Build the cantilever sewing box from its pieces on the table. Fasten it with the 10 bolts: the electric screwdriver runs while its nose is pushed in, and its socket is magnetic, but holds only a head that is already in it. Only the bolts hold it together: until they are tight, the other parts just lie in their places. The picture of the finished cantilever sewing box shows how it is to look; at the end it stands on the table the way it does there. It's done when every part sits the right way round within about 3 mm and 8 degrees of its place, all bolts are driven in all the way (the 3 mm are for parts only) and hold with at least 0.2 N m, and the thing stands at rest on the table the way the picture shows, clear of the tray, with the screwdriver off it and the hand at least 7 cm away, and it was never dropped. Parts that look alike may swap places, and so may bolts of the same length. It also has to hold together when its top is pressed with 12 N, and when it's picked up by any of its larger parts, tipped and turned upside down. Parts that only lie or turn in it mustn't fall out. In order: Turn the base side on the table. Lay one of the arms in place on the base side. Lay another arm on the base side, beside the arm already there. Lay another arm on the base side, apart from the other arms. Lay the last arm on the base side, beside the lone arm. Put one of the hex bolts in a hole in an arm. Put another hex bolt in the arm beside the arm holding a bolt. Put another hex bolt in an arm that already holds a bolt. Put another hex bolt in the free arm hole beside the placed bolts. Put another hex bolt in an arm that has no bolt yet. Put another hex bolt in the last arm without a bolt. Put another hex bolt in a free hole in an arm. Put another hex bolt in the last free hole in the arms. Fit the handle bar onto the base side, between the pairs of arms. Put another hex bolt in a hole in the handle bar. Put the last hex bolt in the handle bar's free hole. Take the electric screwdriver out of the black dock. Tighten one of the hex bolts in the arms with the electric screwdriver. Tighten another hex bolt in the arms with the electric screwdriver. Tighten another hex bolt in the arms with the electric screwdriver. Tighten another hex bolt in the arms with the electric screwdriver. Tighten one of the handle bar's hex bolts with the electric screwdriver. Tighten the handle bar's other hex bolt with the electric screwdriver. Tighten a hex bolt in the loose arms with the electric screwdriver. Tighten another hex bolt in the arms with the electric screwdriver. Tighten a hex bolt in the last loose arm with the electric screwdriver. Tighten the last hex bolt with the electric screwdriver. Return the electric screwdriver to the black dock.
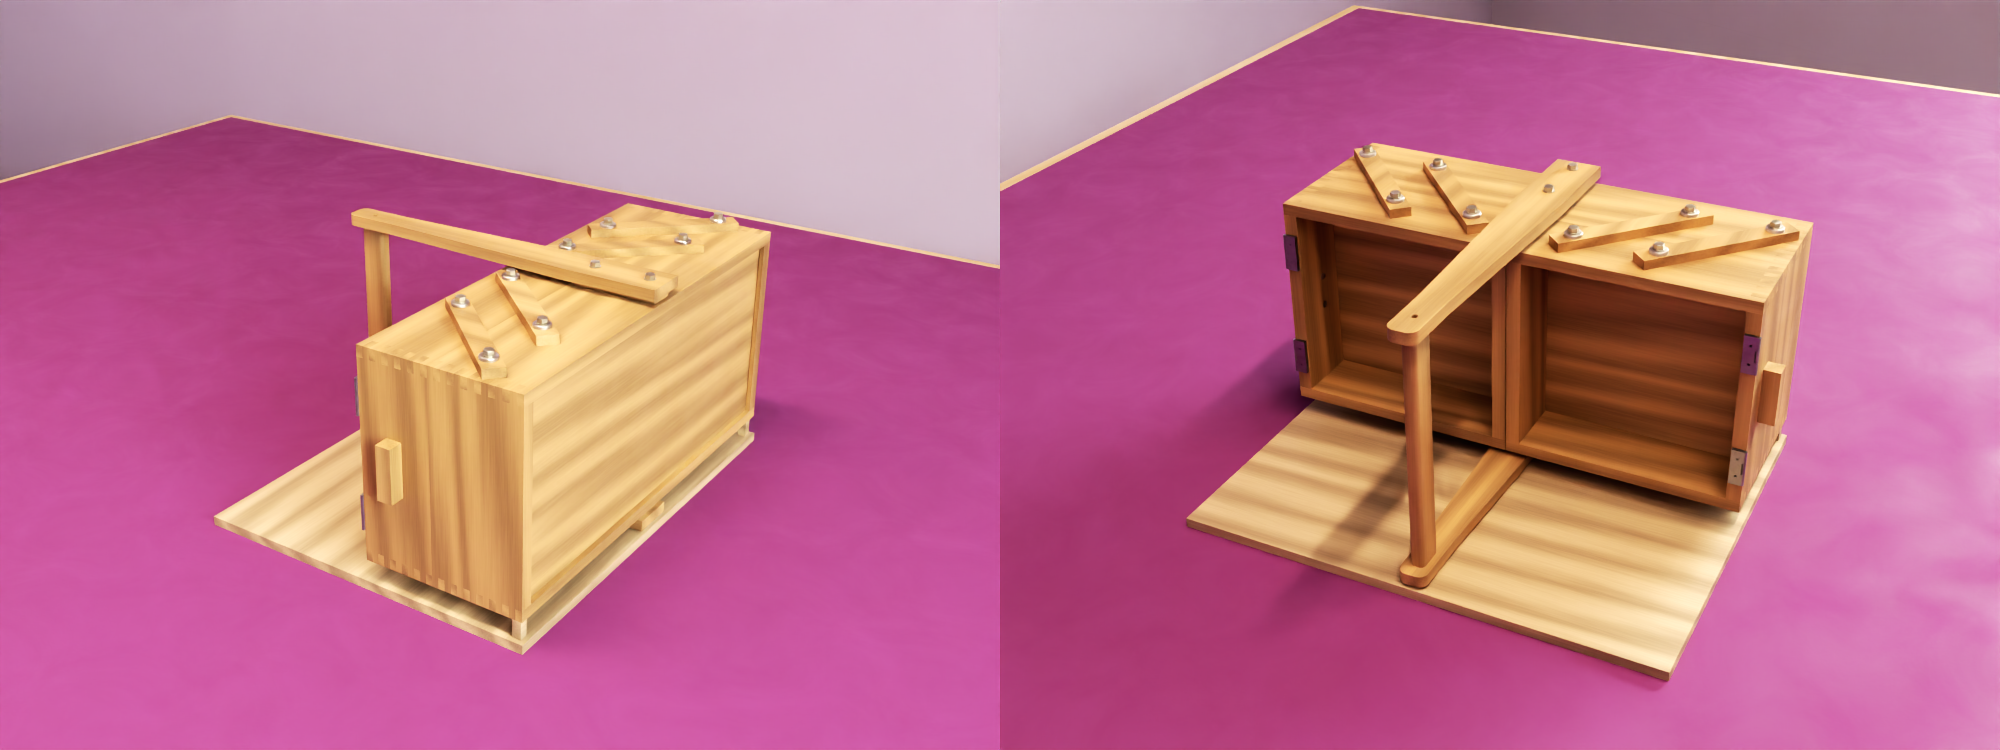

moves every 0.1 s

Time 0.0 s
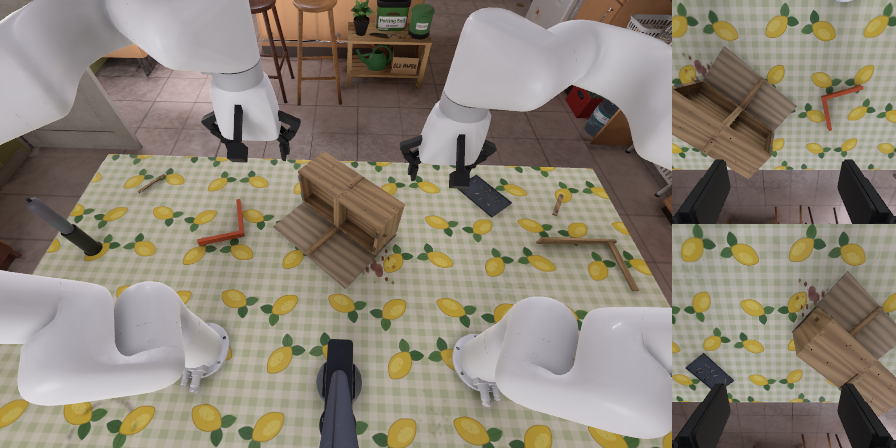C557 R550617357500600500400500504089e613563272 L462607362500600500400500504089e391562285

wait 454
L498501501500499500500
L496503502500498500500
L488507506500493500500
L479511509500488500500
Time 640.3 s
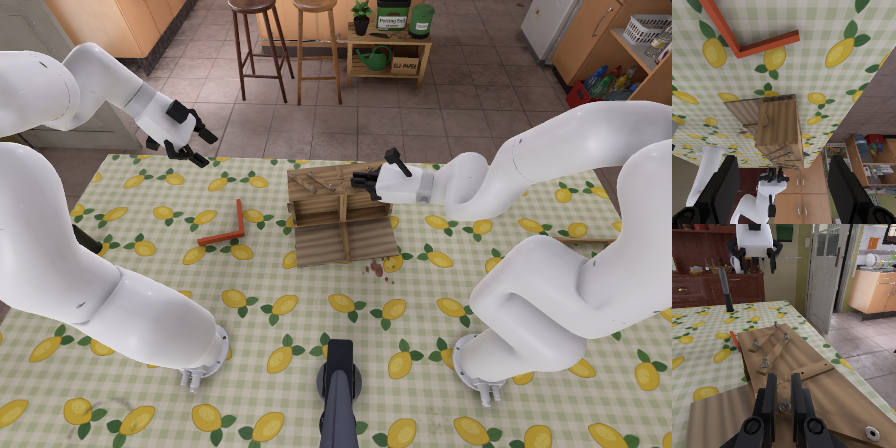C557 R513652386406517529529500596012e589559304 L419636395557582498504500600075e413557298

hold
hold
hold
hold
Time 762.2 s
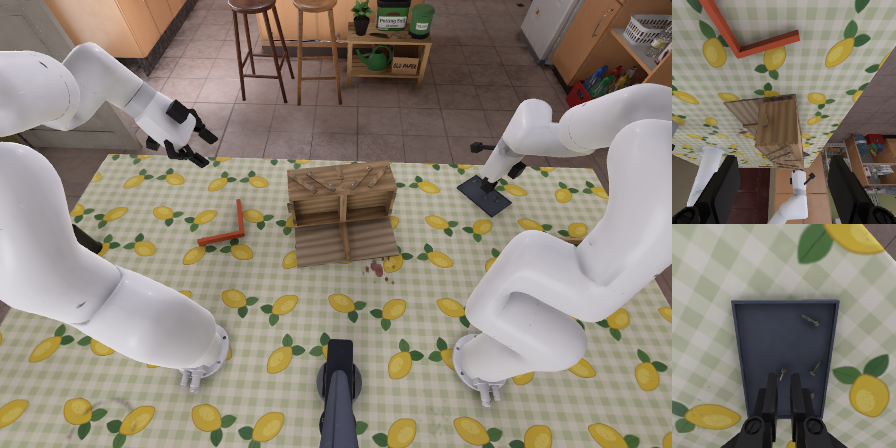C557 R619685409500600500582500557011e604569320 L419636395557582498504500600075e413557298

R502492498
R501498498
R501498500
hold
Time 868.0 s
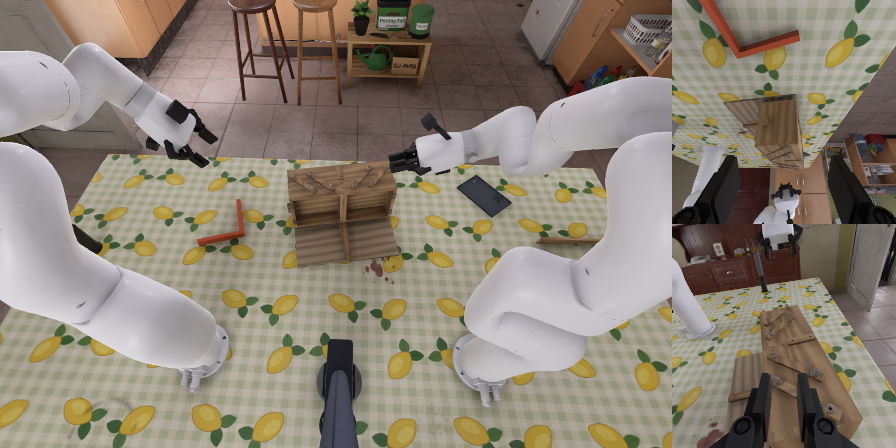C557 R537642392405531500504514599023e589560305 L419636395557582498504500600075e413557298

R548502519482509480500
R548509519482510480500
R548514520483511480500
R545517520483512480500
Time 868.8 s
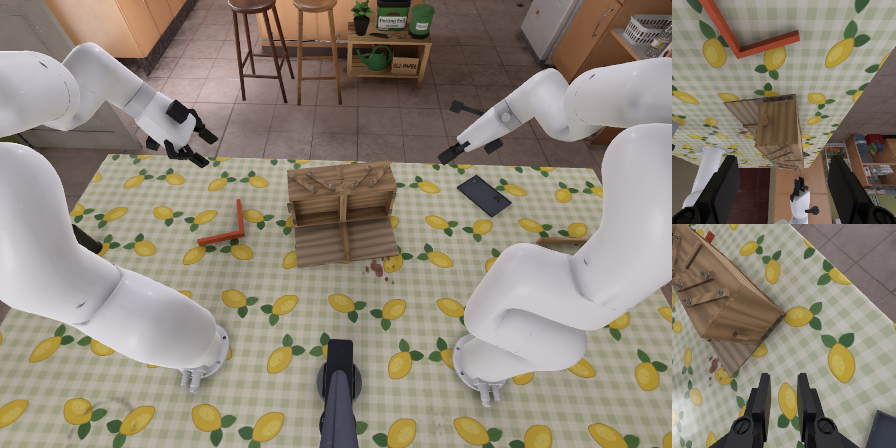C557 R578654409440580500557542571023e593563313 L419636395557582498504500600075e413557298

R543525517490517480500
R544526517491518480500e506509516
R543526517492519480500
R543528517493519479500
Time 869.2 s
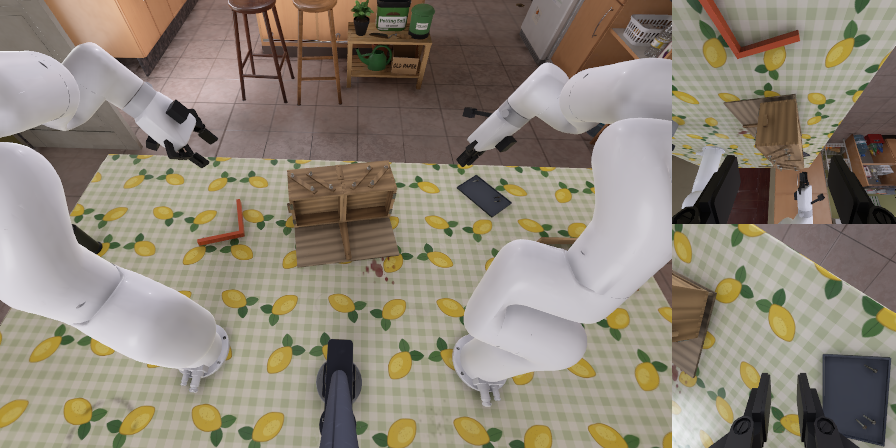C557 R597664416465594500583531547023e596567319 L419636395557582498504500600075e413557298

R539530516495519480500
R538532516497519480500
R530532514498516483500
R521530511499512486500
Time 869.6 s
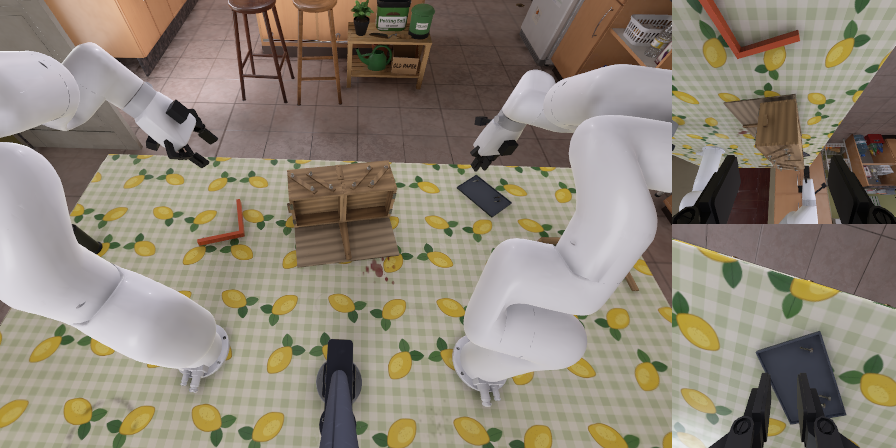C557 R611675422488599500596511524023e595572328 L419636395557582498504500600075e413557298

R513524506500508490500
R506515503500504495500
R501507501
hold
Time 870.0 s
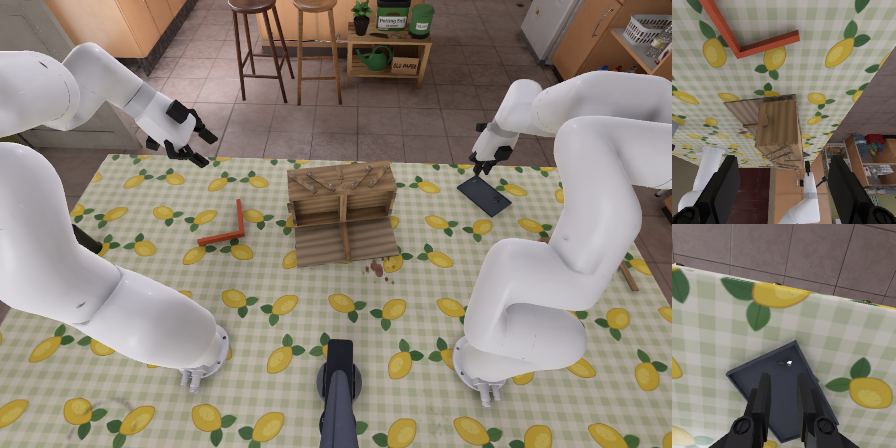C557 R616683424500600500599501514023e594575332 L419636395557582498504500600075e413557298

hold
hold
hold
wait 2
R500500500500501500500
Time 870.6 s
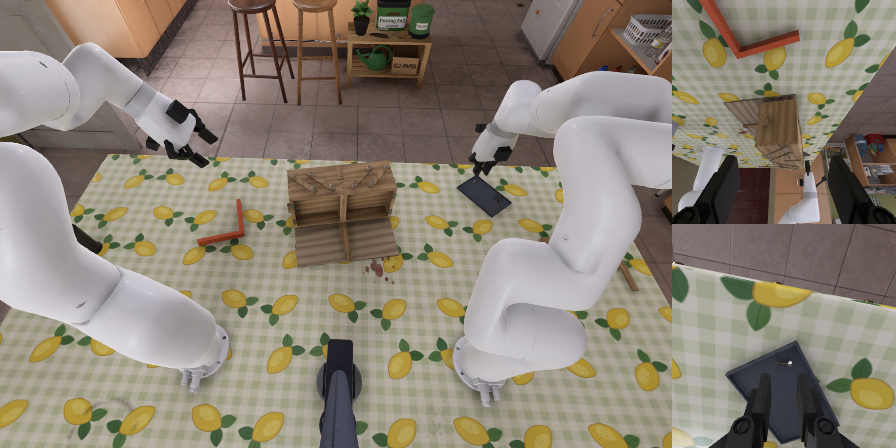C557 R616683424500600500599500514023e594575332 L419636395557582498504500600075e413557298

hold
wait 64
R500501499
R500504498
R500509495
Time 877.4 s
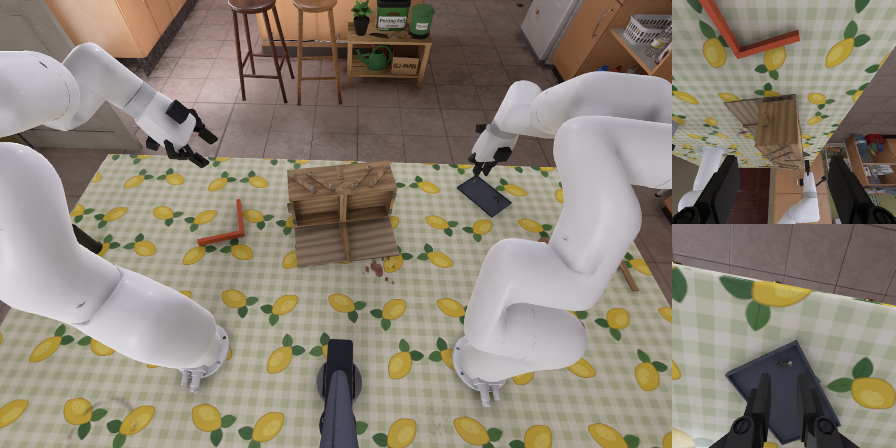C557 R616684424500600500599500513023e594575332 L419636395557582498504500600075e413557298

R501513494
R501515494500501500500
R501513495
R500510496
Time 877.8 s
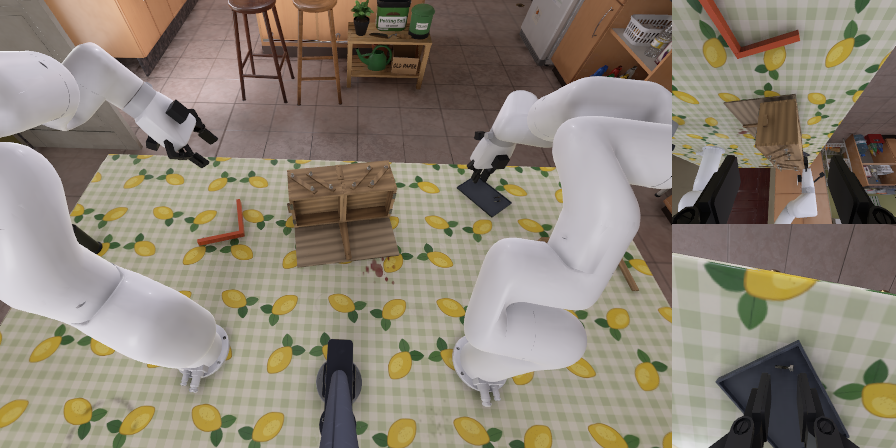C557 R616689422500600500599500512023e594576333 L419636395557582498504500600075e413557298

R501507499
R500507500
R500507499
R499505500
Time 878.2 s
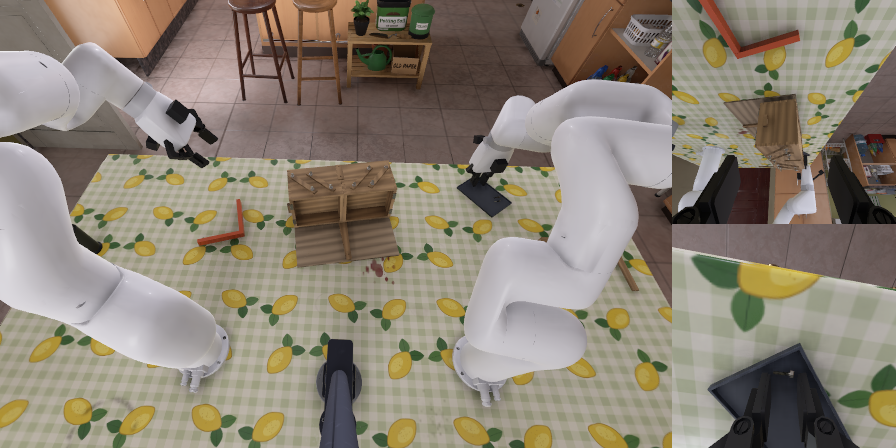C557 R617692421500600500599500512023e594577333 L419636395557582498504500600075e413557298

R499503500
R500502500
R500501500
hold
R499501500500500500477
hold
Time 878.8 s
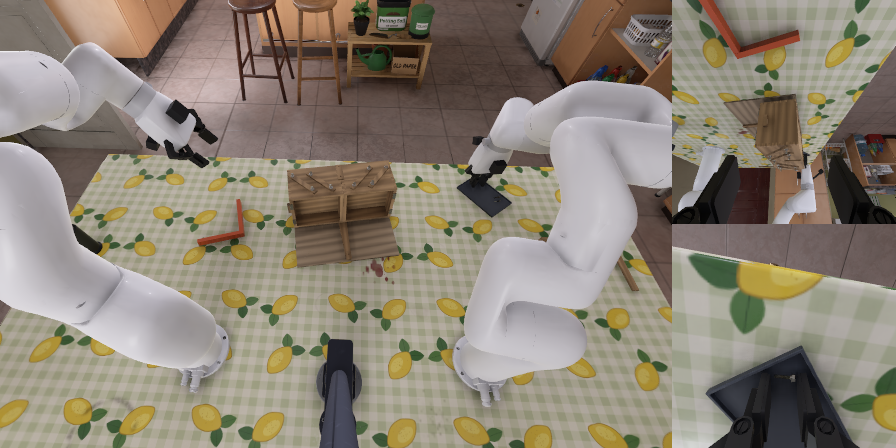C557 R616694421500600500599500512023e594577334 L419636395557582498504500600075e413557298

hold
R500501500500500500500
hold
hold
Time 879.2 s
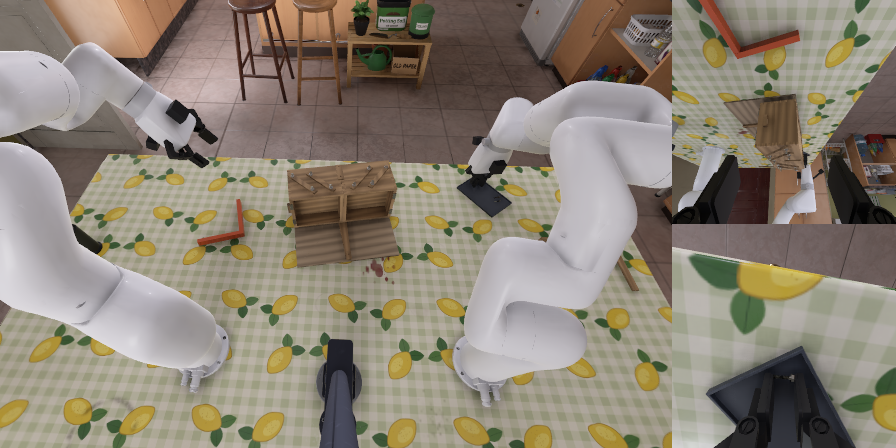C557 R616694421500600500599500512018e594577334 L419636395557582498504500600075e413557298

hold
hold
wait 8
R500500499
R500499498
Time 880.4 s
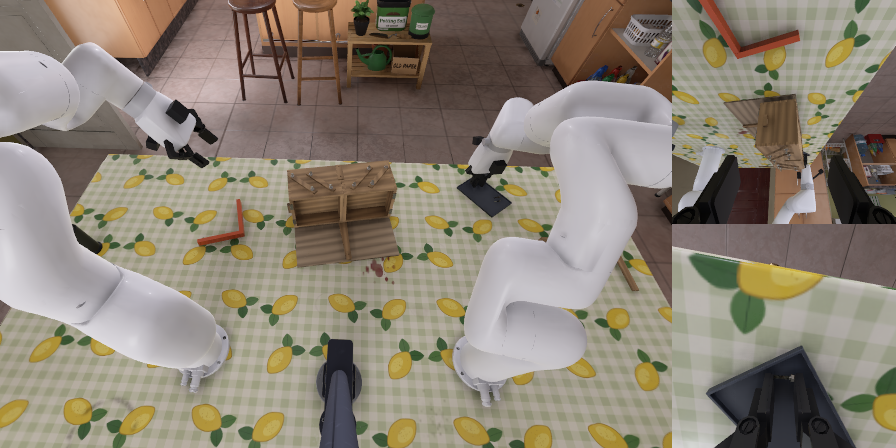C557 R616694421500600500599500512017e594577334 L419636395557582498504500600075e413557298

R498497497
R497494496
R495494495
R493499493
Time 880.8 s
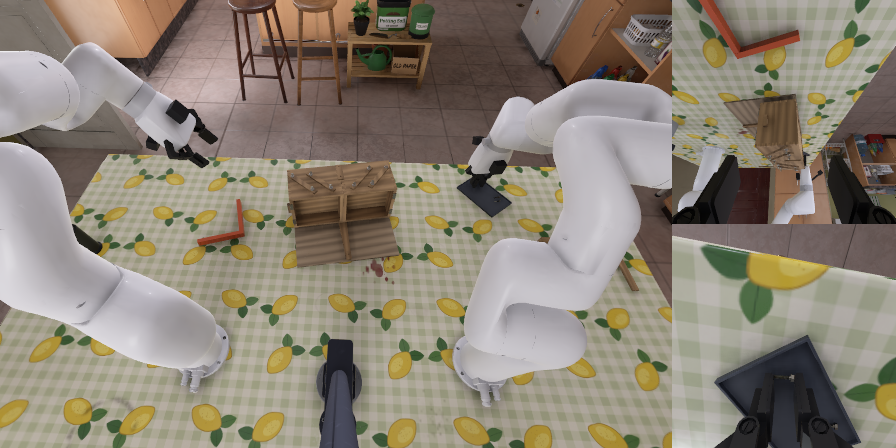C557 R615692419500600500599500512017e594575332 L419636395557582498504500600075e413557298

R494503493
R496504495
R498503498
R499502499
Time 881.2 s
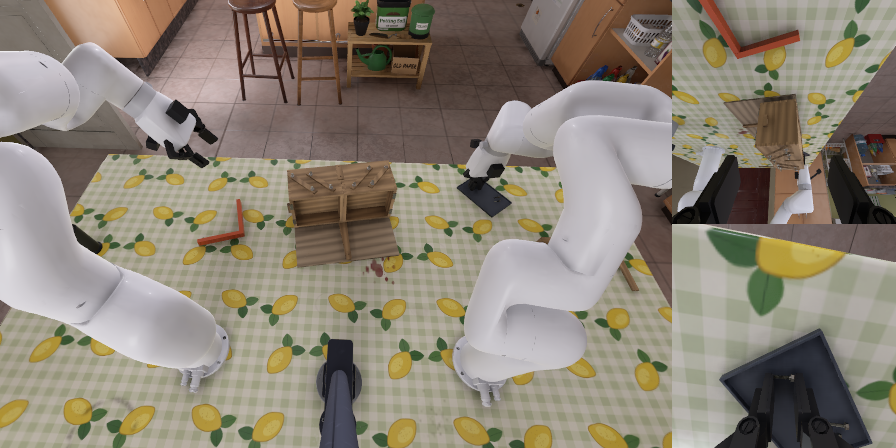C557 R613693417500600500599500512017e593574331 L419636395557582498504500600075e413557298

R499502500
R500501500500500500515
R500501501500500500505
hold
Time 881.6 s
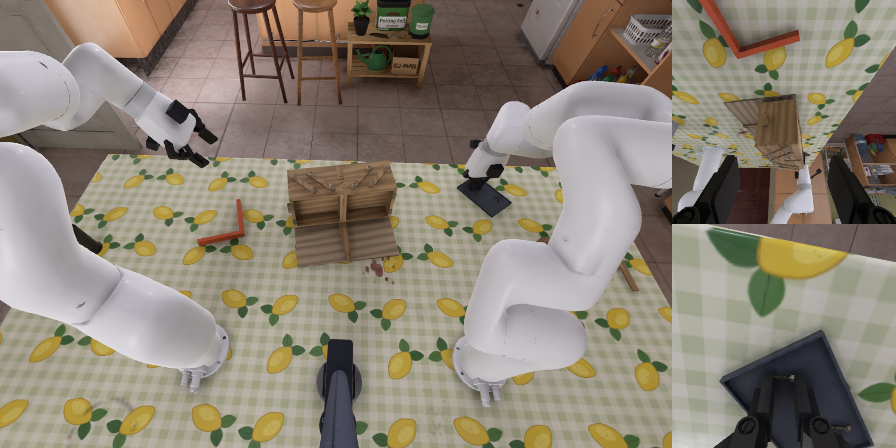C557 R613694417500600500599500512022e593575331 L419636395557582498504500600075e413557298

hold
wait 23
R500499500
R500497500500501500500
R500494502500505500500
